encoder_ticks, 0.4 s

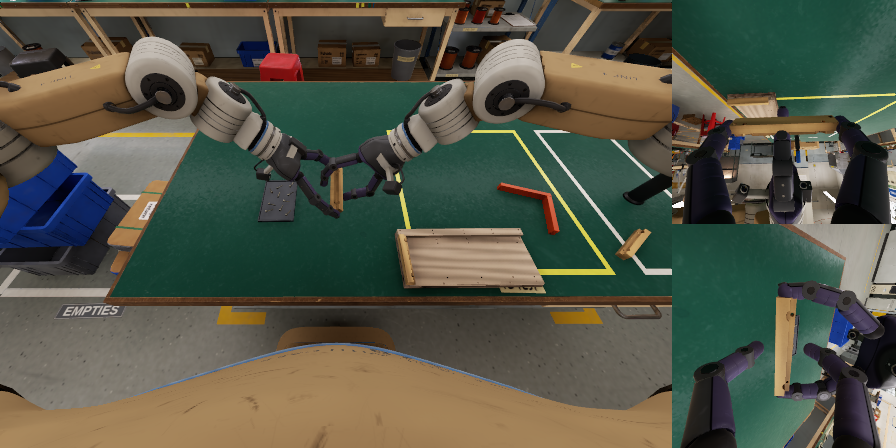R joints 95 27 -93 97 -45 15 77, 421 -2 147, 0 70 -71, 0 71 70, 47, tips 0 -32 146, 0 31 147. L joints 91 27 -86 96 -51 14 -16, 423 6 149, 0 -70 -71, 100 0 0, 113, tips 0 65 147, 0 -65 147. Torso joints 412. Base. Head 0 57. Camera 101 0 507, 54 0 -84, 0 -100 0
3132,2358,990,3152,1541,2219,2919,47,0,-32,146,0,31,147,3087,2359,1068,3136,1470,2211,1860,113,0,65,147,0,-65,147,412,0,0,2048,2048,2697

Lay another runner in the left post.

3136,2363,993,3154,1537,2224,2920,30,0,-24,146,0,22,147,3087,2359,1068,3136,1470,2211,1860,98,0,47,149,0,-37,150,412,0,0,2048,2048,2697
